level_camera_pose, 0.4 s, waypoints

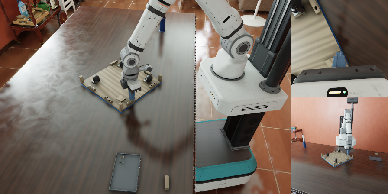R -63 738 789, 0 100 0, 47 0 -88, 0. Base. Camera 776, 0 68 73, 100 0 0
R484685447500600500547500412000 B500500500

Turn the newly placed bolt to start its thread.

R484684447500600500547500412016
